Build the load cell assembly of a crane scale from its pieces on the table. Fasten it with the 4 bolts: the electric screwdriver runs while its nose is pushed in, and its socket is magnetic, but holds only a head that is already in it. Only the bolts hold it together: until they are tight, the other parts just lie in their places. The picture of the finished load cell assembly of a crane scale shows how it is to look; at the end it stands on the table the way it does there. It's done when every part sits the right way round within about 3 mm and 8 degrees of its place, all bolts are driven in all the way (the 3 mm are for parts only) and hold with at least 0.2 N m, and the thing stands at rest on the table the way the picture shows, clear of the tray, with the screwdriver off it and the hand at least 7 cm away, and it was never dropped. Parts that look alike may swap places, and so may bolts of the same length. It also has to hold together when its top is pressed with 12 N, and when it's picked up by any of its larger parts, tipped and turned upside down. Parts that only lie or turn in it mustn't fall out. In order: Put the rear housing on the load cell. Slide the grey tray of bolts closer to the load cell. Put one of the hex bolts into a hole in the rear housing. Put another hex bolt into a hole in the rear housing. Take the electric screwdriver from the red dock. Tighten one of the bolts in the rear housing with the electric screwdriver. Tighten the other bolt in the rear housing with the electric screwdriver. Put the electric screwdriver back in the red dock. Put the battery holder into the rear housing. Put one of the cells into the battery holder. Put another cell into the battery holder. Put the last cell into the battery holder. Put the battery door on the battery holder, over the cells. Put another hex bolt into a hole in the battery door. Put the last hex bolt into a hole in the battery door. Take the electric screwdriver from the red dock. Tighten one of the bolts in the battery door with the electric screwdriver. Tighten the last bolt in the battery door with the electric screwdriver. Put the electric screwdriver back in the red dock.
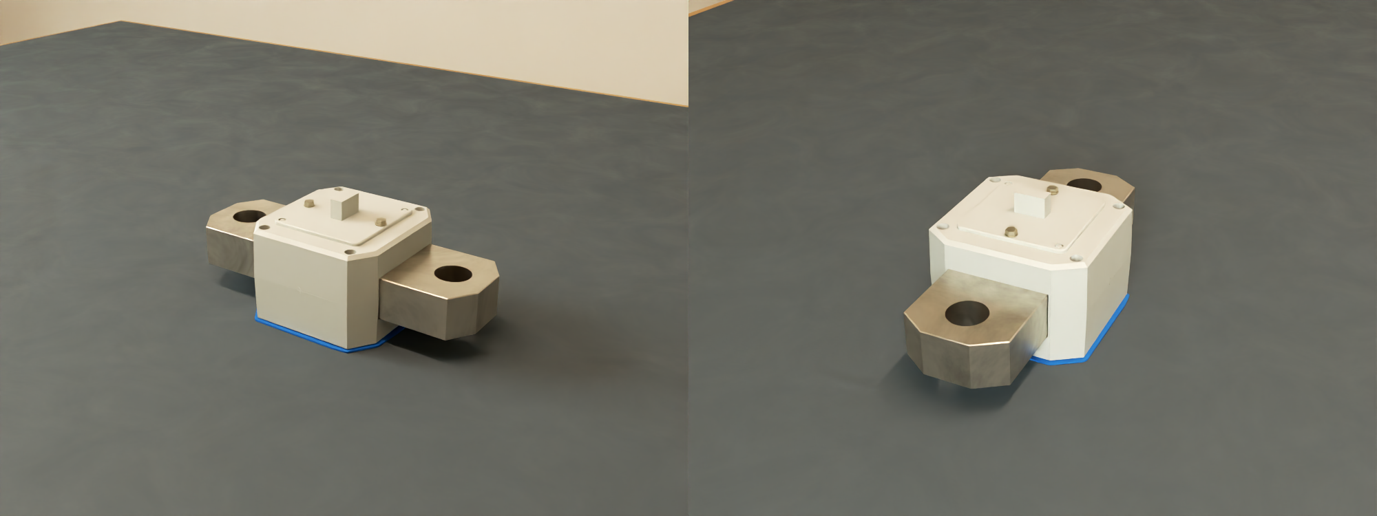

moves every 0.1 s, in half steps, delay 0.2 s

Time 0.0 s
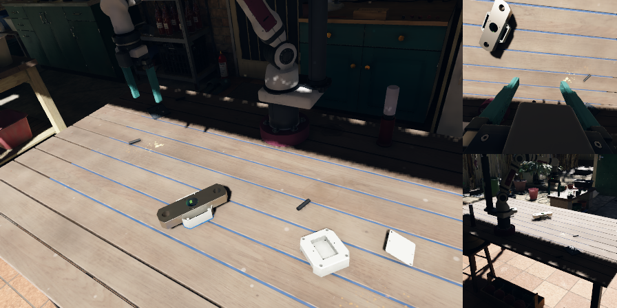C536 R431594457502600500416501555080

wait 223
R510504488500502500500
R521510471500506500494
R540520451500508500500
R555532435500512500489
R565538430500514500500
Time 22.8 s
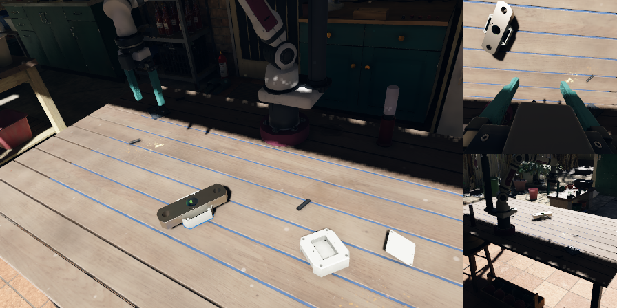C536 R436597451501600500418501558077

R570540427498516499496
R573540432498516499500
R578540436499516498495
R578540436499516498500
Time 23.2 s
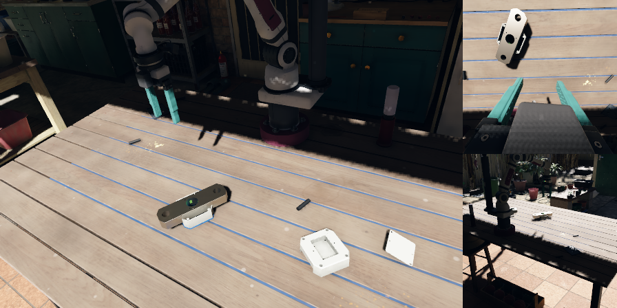C536 R450605437500600501425500566065

R576540435499518498495
R576540435498518499500
R575538437496516499495
R576538435497516497500
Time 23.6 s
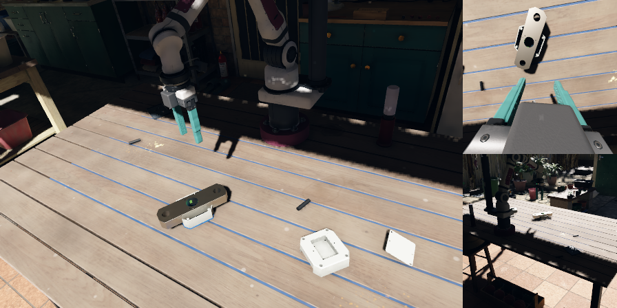C536 R465613423500600501434499575055

R578540429499516498496
R577540425498516499500
R576538427498516499496
R576538429497516497500
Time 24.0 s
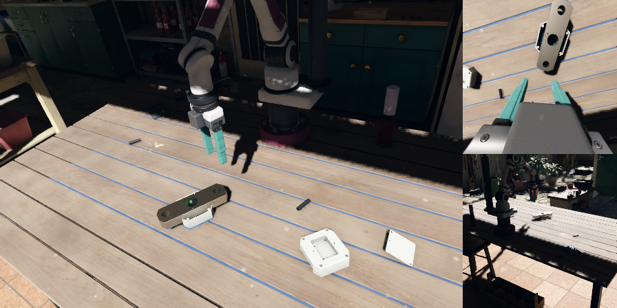C536 R481622409500600502443499582046

R578538427497516497496
R578536427496514499500
R579536430498514499496
R582536435499514498500
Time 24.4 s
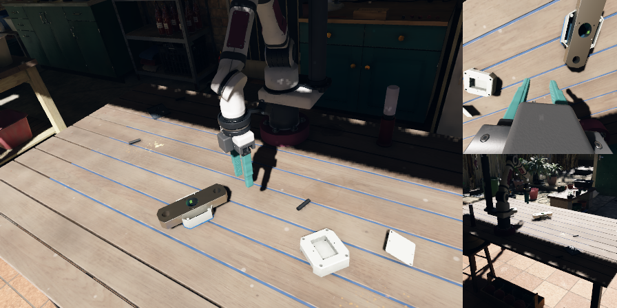C536 R497629394500600501452499588038

R585534438497514497497
R588534443496514499500
R586532449496512499497
R578536455499510498500
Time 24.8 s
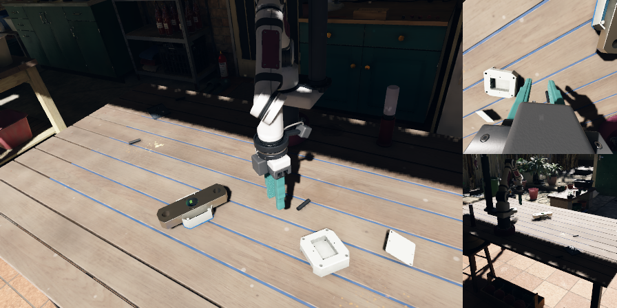C536 R514637381500600501462499592031

R568540460499510498500
R548538471
R527532485496504499500
R510522495
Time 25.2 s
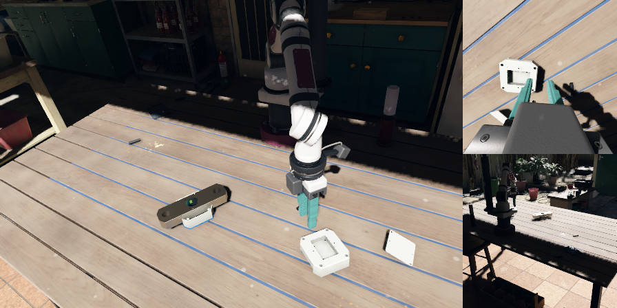C536 R528645374500600502468498595028

R505510497
hold
hold
hold
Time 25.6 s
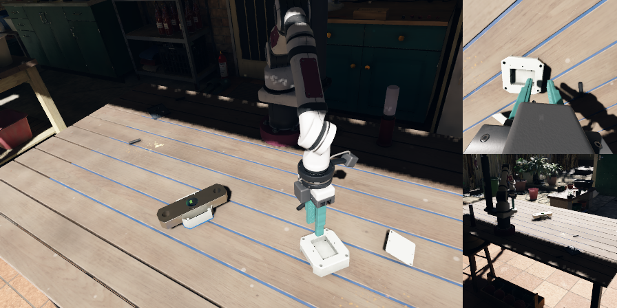C536 R530647373500600500469500595028

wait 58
R500502500
R500516500
R502532501498500501500
R502534499
R502528499498500499500
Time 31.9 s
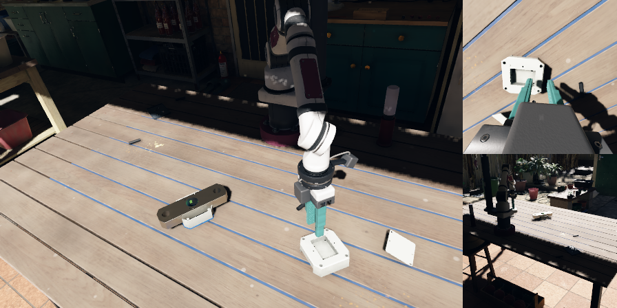C536 R530650373500600500469500595028

R501522498
R500518500
hold
hold
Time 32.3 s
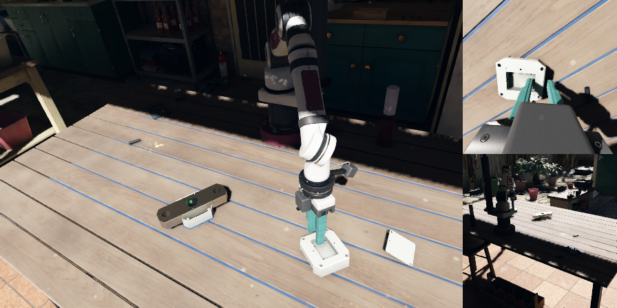C536 R530655373500600499469501595028

R500500500
R500500500500500500472
hold
hold
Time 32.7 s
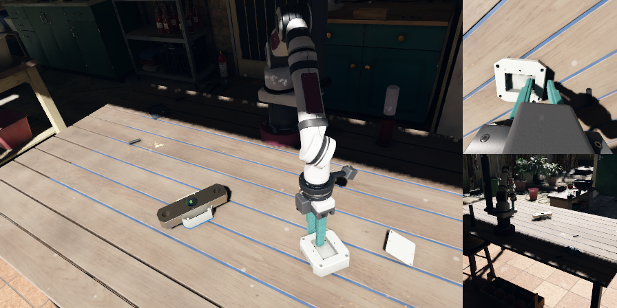C536 R530656373500600499469501595025

hold
R502494499
R502480499
R502472499
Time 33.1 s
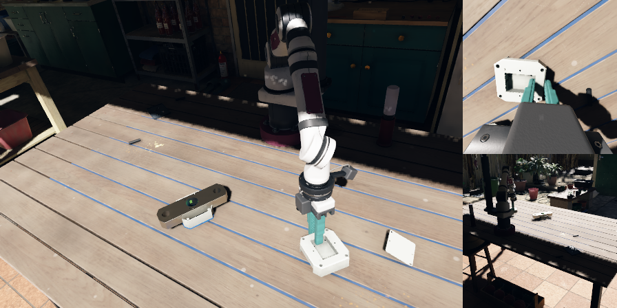C536 R531656372500600499469501595017

R502470501
R500478500
R500488500
hold
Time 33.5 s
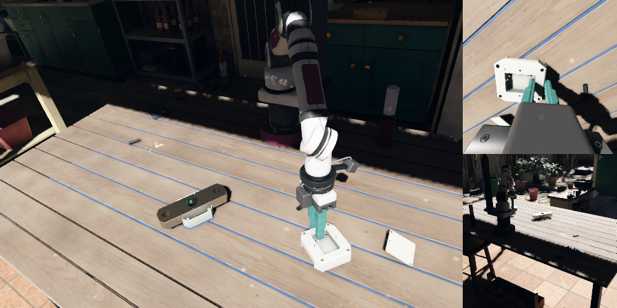C536 R531650372500600499469501595017

hold
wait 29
R498500501
R481496509
R461490520500498500500
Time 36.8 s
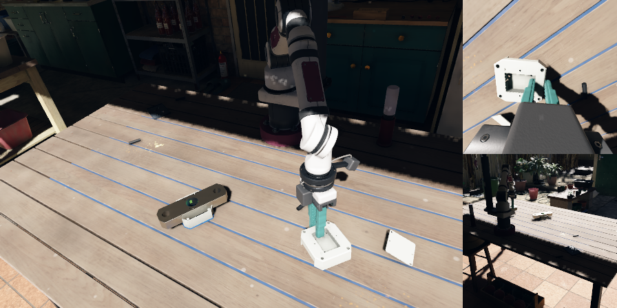C536 R531650372500600499469501595017

R438484532500496500500
R421480539501496502500
R412476544501496502500
R406476549503496503500
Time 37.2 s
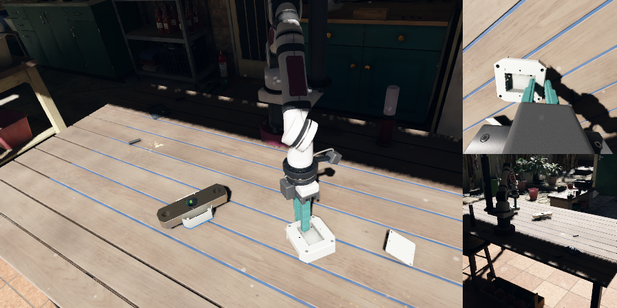C536 R519647378501600498467502594017

R405478551504496501500
R406482549504494501500
R408484548501494502500
R408484550501494502500
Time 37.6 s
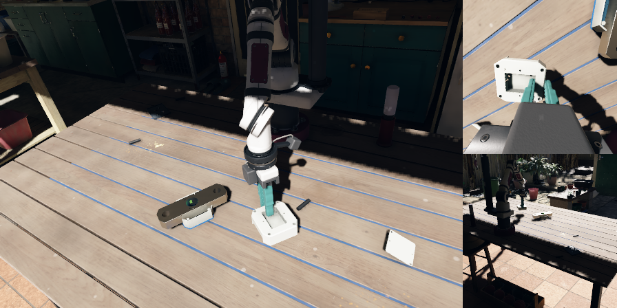C536 R500642388501600499463501593017

R405484553503494503500
R402486554503496503500
R403490552503496503500
R403494550501494502500
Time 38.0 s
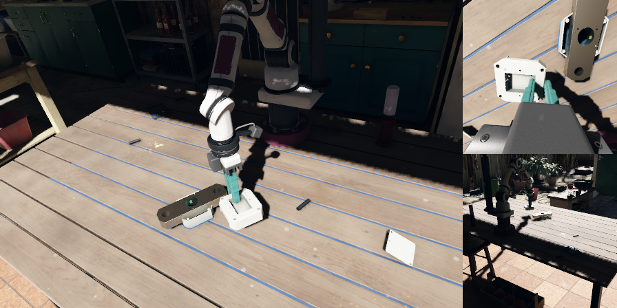C536 R480639399501600500460501592017

R403496546501494502500
R404496542501496502500
R416502537503496503500
R431512534501496502500
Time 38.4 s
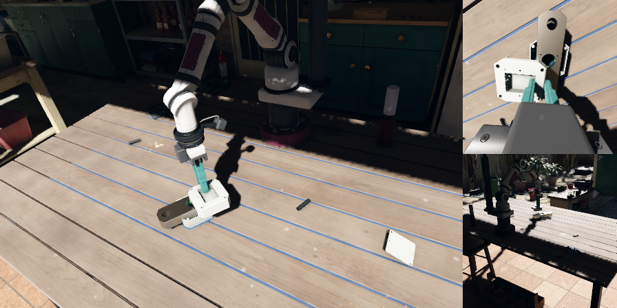C536 R461638409501600500457500590017

R457522525
R479526515501498502500
R494518507
hold
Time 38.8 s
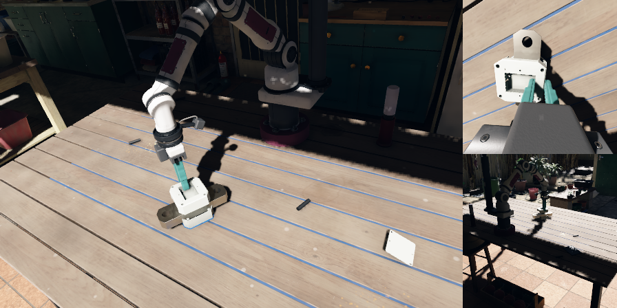C536 R451642414500600501455499589017

hold
hold
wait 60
R502504501498500499500
R502508499
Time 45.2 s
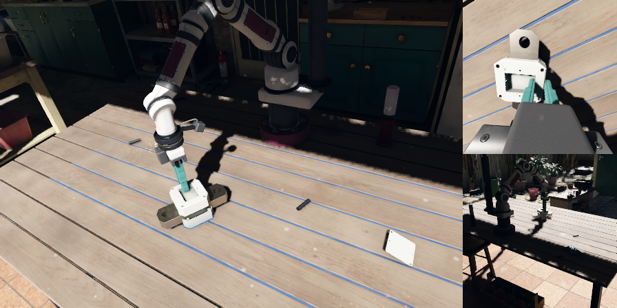C536 R451643414499600501454499589017

R502508499498498499500
R502508501
R499506502
R499504502
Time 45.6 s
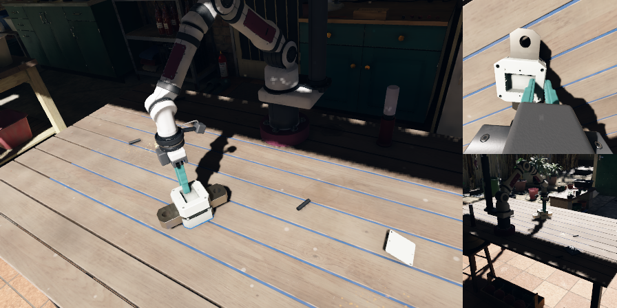C536 R451645414500600500454500589017

R499504502
R501506502
hold
R500504500
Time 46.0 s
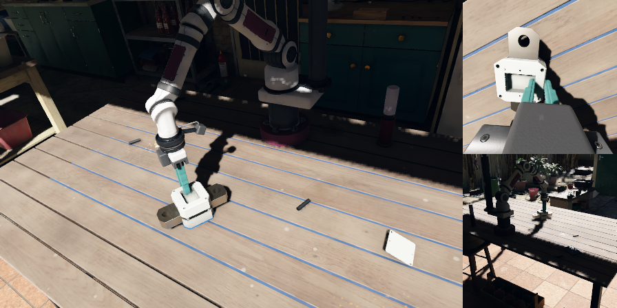C536 R451646415500600500454500589017

R498504499
R498504499
R500504500
R502506499
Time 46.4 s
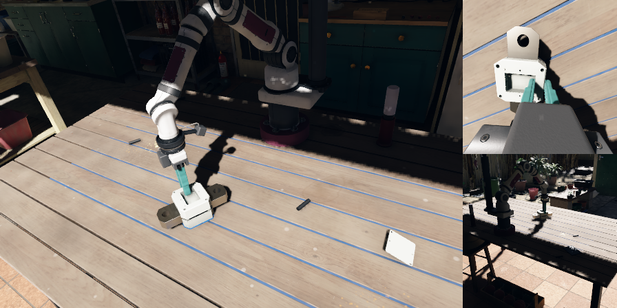C536 R451647415500600500454500589017

R502506499
R500506500
R500506500
R500506500
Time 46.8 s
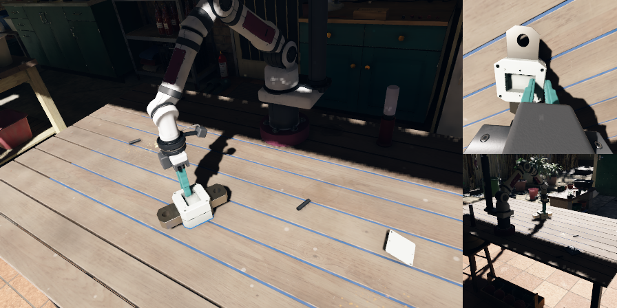C536 R451648415500600500454500589017

hold
hold
R500500500
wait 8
R500500500500500500515
R500500500500500500511
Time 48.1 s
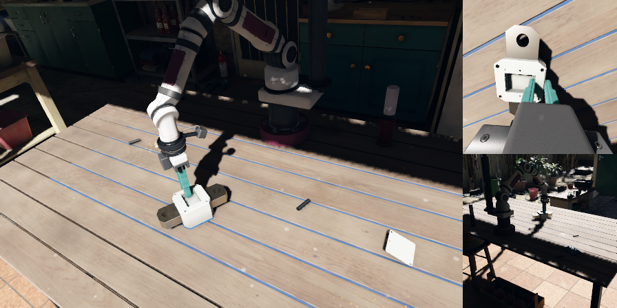C536 R451649415500600500454500589017

hold
hold
hold
hold
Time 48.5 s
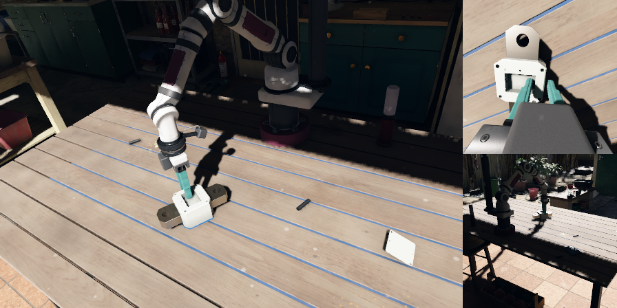C536 R451649415500600500454500589028

R500496500
R501480498
R501466498
R498460499
R498466501
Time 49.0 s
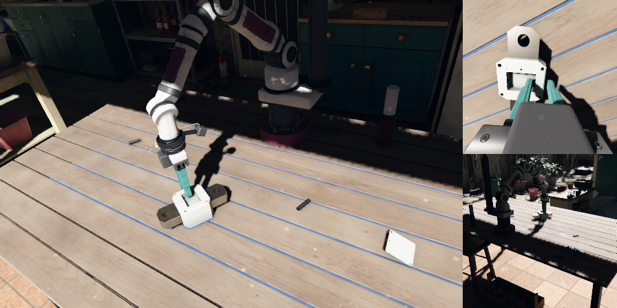C536 R451645415500600500454500589028

R499482502
R500494500
hold
hold
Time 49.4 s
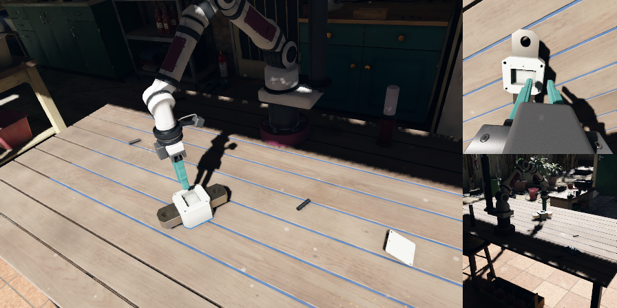C536 R451640415500600500454500589028

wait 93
R493500517499506502500
R484500541499514504504
R476498566498522506500
R471496581498528508500
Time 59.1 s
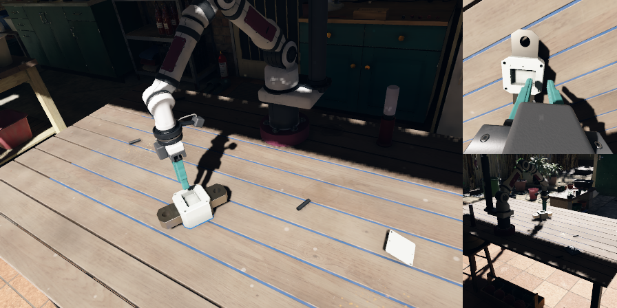C536 R450640417499600499456500590028

R466494594498532508500
R461492601499536510500
R461494603499538510500
R461498601501538511500
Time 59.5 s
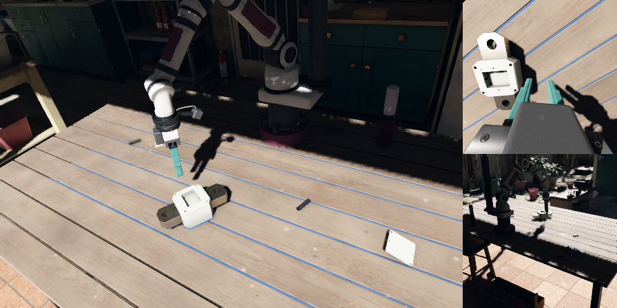C536 R444639434494600498476501597032

R461498603503538511500
R462496606503536511500
R463498610503536511505
R462500612503538509503
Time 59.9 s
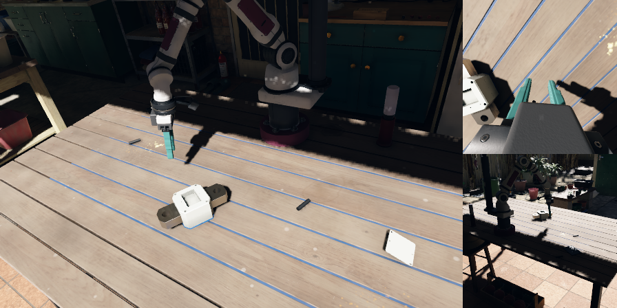C536 R436639455486599500502501600032

R460502611505538510500
R458502611505536510500
R460502611505536510500
R460500613507536511500
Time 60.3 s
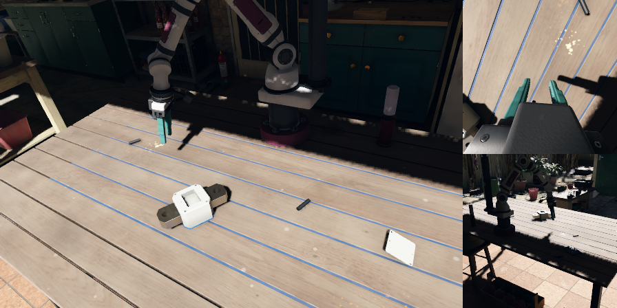C536 R428639478480598505528501596035

R460500613507536511500
R462504614508536509503
R464506614510536509500
R466508613510534509504
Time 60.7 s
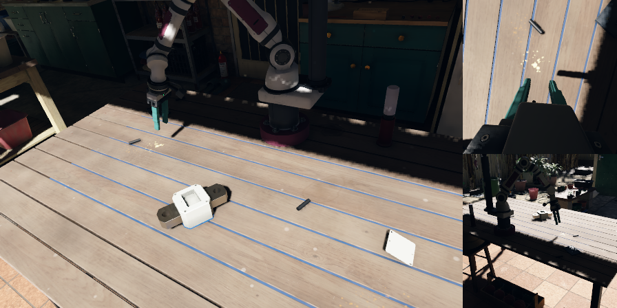C536 R419640501476596513551501586035

R466510613510534509500
R464514614510534507500
R468514614508532507500
R476512610508530507500
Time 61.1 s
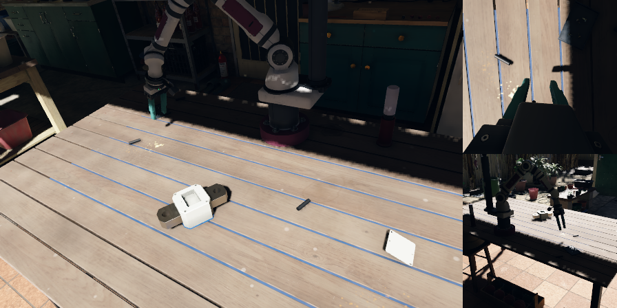C536 R412642524476594524571500571039

R482516601508526507500
R485520592509520505505
R488522567505514504500
R490522541
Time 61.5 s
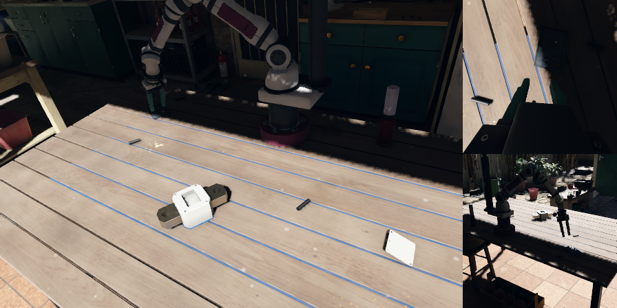C536 R408646546478592533583500555039

R494514519504502501497
R498506508
hold
R498500499
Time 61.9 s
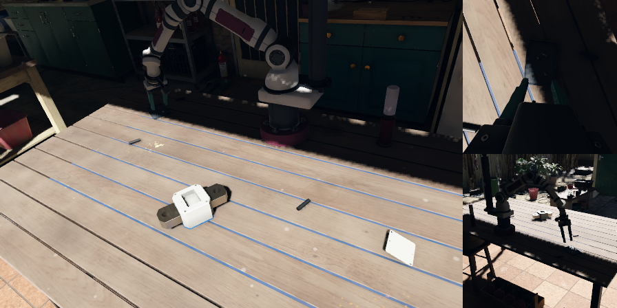C536 R406649554479591536586500552041

hold
hold
hold
hold
